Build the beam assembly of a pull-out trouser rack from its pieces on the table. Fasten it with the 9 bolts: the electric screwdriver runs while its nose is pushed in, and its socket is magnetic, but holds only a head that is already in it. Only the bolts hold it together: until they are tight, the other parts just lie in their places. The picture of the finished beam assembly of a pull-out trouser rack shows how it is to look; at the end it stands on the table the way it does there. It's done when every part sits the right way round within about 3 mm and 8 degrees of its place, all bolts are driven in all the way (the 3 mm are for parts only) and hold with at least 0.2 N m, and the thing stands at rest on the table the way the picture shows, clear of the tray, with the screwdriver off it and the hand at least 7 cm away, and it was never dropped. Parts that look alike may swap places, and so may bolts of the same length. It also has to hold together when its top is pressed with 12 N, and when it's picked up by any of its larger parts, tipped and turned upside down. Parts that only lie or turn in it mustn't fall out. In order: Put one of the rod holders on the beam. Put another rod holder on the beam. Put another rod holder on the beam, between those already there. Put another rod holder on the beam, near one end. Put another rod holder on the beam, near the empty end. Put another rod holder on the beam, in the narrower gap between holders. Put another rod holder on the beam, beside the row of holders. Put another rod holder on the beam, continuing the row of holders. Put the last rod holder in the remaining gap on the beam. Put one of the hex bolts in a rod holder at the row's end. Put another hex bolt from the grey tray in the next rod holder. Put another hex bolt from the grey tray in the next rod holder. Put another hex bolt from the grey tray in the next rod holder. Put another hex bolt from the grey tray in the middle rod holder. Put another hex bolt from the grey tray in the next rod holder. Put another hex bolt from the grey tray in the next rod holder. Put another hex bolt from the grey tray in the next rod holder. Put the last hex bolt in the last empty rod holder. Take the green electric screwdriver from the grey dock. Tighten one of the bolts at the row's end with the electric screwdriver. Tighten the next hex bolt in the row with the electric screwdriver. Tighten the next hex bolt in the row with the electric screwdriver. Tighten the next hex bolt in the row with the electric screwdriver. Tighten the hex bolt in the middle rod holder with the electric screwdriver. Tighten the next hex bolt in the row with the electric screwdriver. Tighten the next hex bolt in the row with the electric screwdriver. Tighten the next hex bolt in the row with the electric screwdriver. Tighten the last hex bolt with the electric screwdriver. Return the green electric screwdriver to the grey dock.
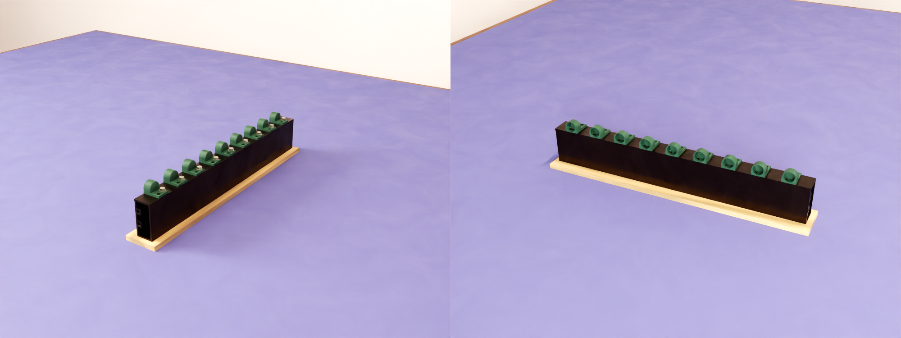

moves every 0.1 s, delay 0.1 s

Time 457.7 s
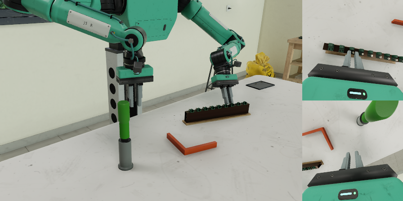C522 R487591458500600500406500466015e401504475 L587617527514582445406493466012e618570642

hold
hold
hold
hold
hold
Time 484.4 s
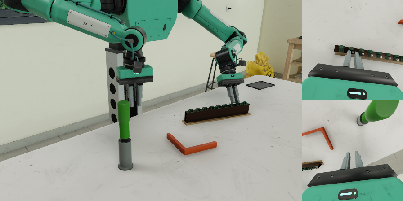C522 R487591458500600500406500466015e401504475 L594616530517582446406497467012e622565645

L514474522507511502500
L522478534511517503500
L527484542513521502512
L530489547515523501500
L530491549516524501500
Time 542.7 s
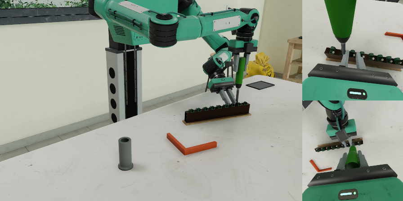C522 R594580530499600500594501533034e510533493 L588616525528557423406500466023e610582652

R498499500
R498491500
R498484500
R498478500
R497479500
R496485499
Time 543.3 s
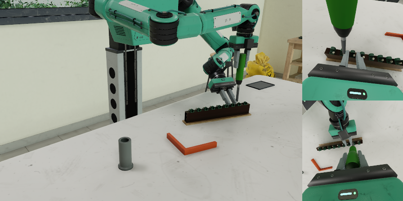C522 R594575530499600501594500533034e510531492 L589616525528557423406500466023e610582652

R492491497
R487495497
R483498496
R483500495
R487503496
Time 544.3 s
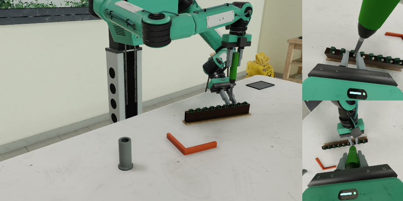C522 R586575528499600500594500533034e504533487 L589616525528557423406500466023e610582652

hold
hold
hold
hold
hold
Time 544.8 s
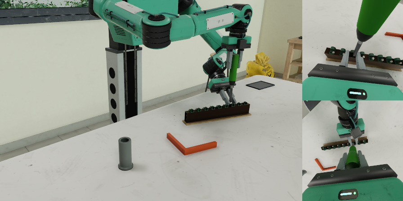C522 R586576528499600501594500533034e504534487 L589616525528557423406500466023e610582652

hold
hold
hold
hold
hold
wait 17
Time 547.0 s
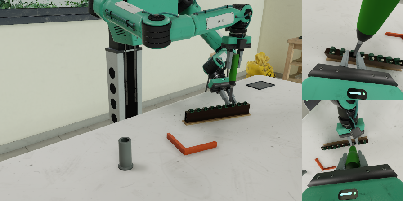C522 R586576528499600501594500533034e504534487 L589616525528557423406500466023e610582652

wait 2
R499500500
R499503499
R499505499
R499505500
R499506500
hold
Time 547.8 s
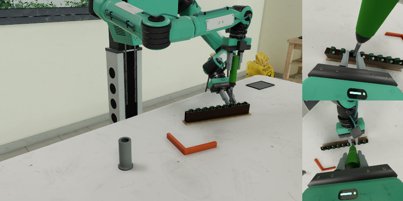C522 R586578528499600501594500533034e503534487 L589616525528557423406500466023e610582652

hold
R498503500
R498504500
hold
R498504500
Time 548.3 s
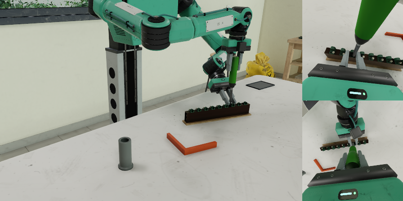C522 R586579528500600501594500533034e503535487 L588616525528557423406500466023e610582652

R499504500
R499505500
hold
R498504500
R498504500
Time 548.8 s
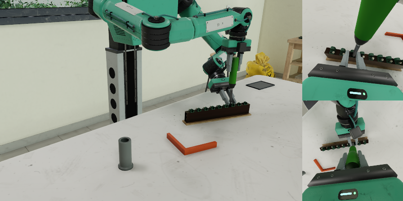C522 R586579528499600501594500533034e503535488 L588616525528557423406500466023e610582652

R498505500
hold
hold
R499505500
hold
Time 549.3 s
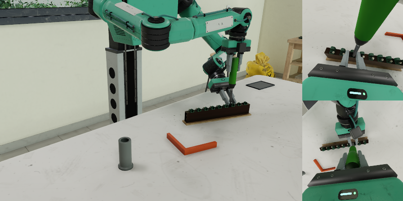C522 R586579528500600501594500533034e503536488 L588616525528557423406500466023e610582652

R498505500
hold
hold
hold
R499505500
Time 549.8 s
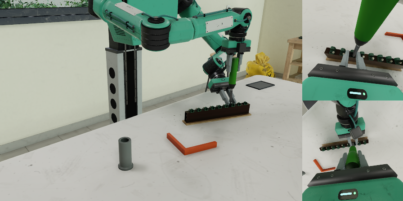C522 R586580528500600500594500533034e503536488 L588616525528557423406500466023e610582652

hold
R498505500
R498505500
hold
hold
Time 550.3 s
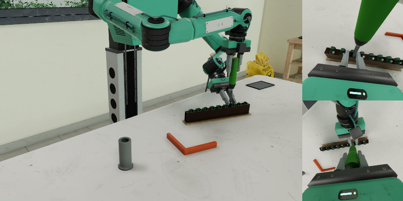C522 R586580528500600501594500533034e503536488 L588616525528557423406500466023e610582652

R499505500
hold
R498505500
hold
hold
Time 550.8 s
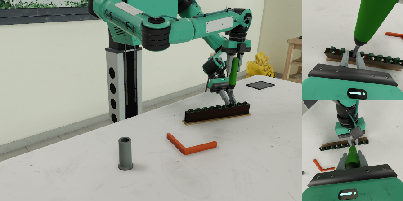C522 R586580528499600501594500534034e503536488 L588616525528557423406500466023e610582652

hold
hold
Re501574535
hold
R498507499501501499500
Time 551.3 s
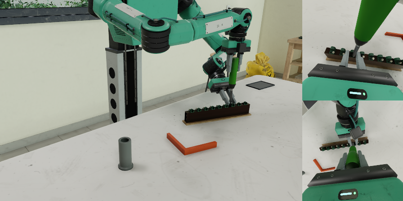C522 R587580528499600500594501534034e504544491 L588616525528557423406500466023e610582652

hold
hold
hold
hold
hold
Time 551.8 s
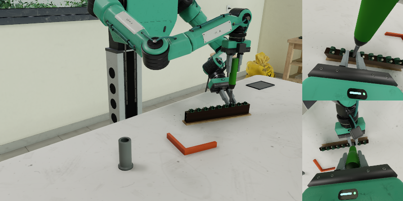C522 R586580528500600500594500534034e504554496 L588616525528557423406500466023e610582652

hold
hold
hold
hold
hold
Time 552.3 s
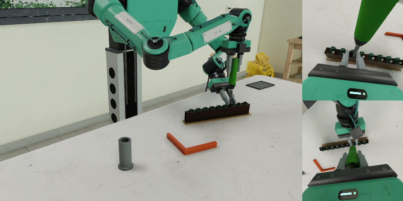C522 R586580528500600500594500534034e504554496 L588616525528557423406500466023e610582652

hold
hold
hold
hold
hold
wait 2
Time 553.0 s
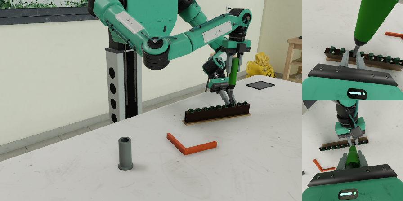C522 R586580528500600500594500534034e504554496 L588616525528557423406500466023e610582652

hold
R499504500
R499496500e500492495
R499486500e502480490
R498480500e502474488
R497477500e502472488
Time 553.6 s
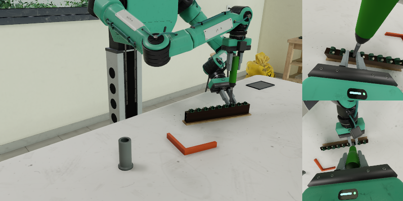C522 R586577527500600500594500533034e504550494 L589616525528557423406500466023e610582652

R496482500e501477490
R495489499e499484492
R491494497e494486490
R487496495e489484486
R483498495e486483485
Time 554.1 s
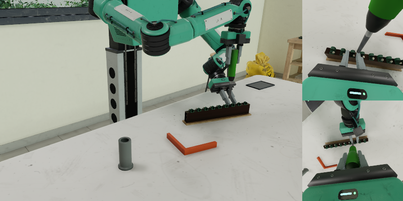C522 R584571527500600500594500534034e503540489 L589616525528557423406500466023e610582652

R483501495e486485486
R488503496e490488490
R494507499e495493495
R499509500
R500510500
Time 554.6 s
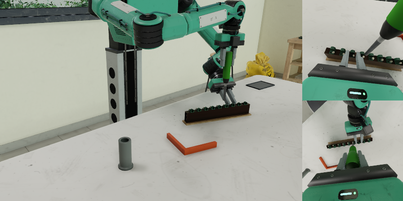C522 R578573525500600501594500534034e497533482 L588616525528557423406500466023e610581653

R499506500
R499501500
hold
hold
hold
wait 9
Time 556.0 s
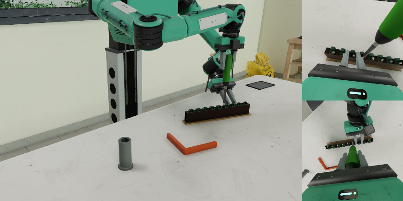C522 R579576525500600501594500534034e497534483 L588616525528557423406500466023e610581653

hold
hold
hold
hold
hold
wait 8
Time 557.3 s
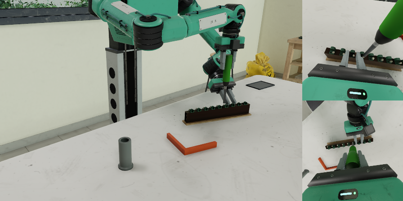C522 R579576525500600501594500534034e497534483 L588616525528557423406500466023e610581653

hold
hold
hold
hold
hold
hold
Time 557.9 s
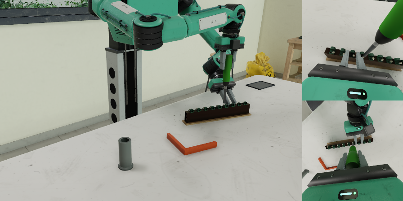C522 R579576525500600501594500534034e497534483 L588616525528557423406500466023e610581653

hold
hold
R499501501
R499504501
R499505500
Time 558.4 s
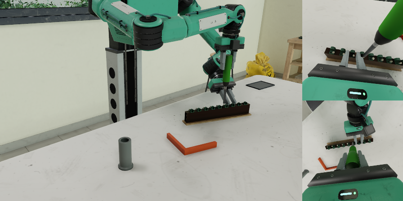C522 R579577525500600501594500534034e497534483 L588616525528557423406500466023e610581653

R499505500
R499506500
hold
hold
hold
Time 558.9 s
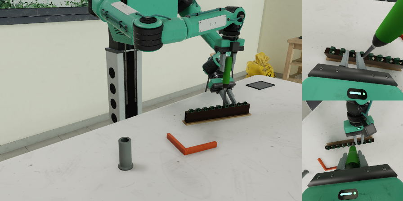C522 R579578525499600500594501534034e497535483 L588616525528557423406500466023e610581653

R499504500
R499505499
hold
hold
hold
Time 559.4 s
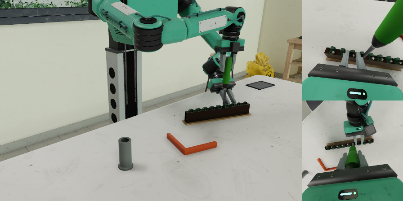C522 R579578525500600500594500534034e497536483 L588616525528557423406500466023e610581652

R499505501
hold
hold
hold
R500504501
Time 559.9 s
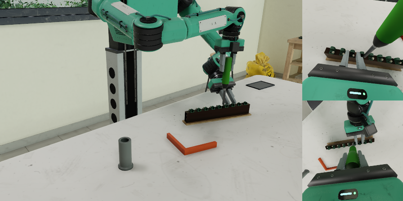C522 R578579525498600500594501534034e497535483 L588616525528557423406500467023e610581652

hold
hold
R500505501
R500505499
hold
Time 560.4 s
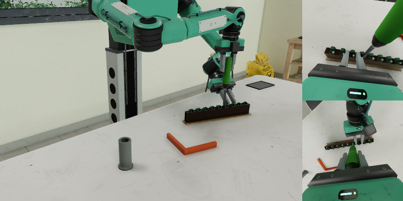C522 R579579525499600500594501533034e497536483 L588616525528557423406500466023e610581652

hold
hold
hold
hold
hold
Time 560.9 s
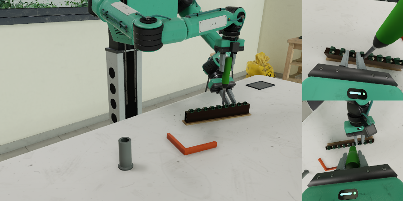C522 R579579525499600501594501534034e497535483 L588616525528557423406500466023e610581652

hold
hold
R500504500
hold
hold
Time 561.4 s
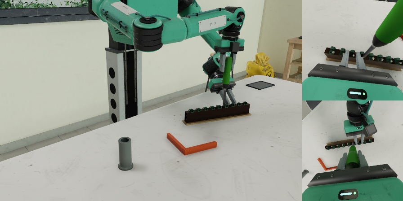C522 R578579525499600500594501534034e497535483 L588616525528557423406500467023e610581652

R500505500
hold
hold
hold
hold
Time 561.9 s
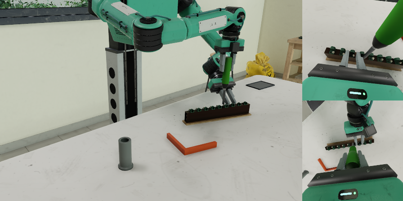C522 R579579525500600501594500534034e497536483 L588616525528557423406500466023e610581652

Re503573532
hold
hold
hold
hold
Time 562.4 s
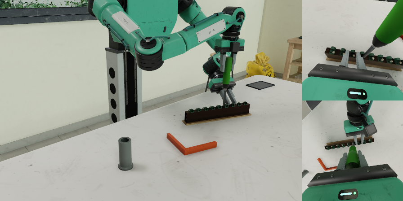C522 R579579525499600500594501534034e498553491 L589616525528557423406500466023e610582652

R499503500
hold
R499504501
hold
hold
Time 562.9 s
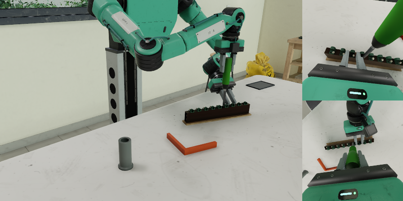C522 R579579525500600500594500534034e497554491 L588616525528557423406500466023e610582652

R499504500
hold
hold
R499504500
hold
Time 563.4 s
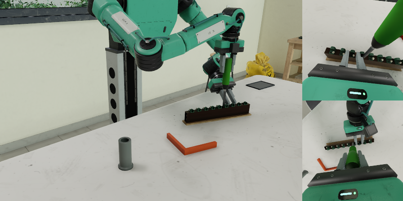C522 R579579525500600500594500534034e497554491 L588616525528557423406500466023e610582652

R499505501
hold
hold
R499504500
hold
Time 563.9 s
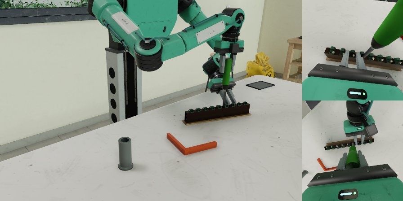C522 R579580525500600500594500534034e497554491 L588616525528557423406500466023e610582652

R499504500
hold
R499505501
hold
hold
